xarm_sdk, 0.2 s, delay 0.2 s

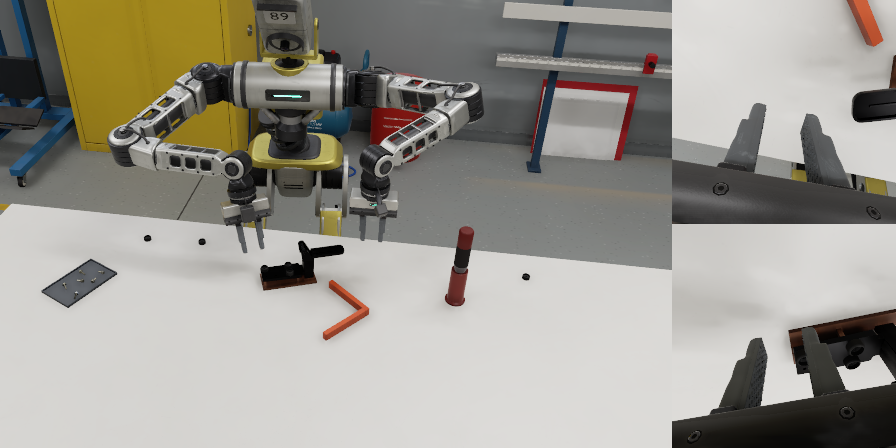R 426 -65 66, 25 16 -95, -34 94 7, 32. L 429 227 112, 0 0 -100, -9 -100 0, 32. Base. Camera 1684 150 1055, -81 -1 -59, -3 100 2
right.set_servo_cartesian([426.0, -65.3, 65.8, 175.7, 17.0, -161.3])
right.set_gripper_position(245)
left.set_servo_cartesian([429.4, 226.8, 112.3, -179.9, 0.1, -4.9])
left.set_gripper_position(245)
base.move(0.0, 0.0, 0.0)

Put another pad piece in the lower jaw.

right.set_servo_cartesian([379.7, -144.4, 55.0, 176.6, 6.8, -174.9])
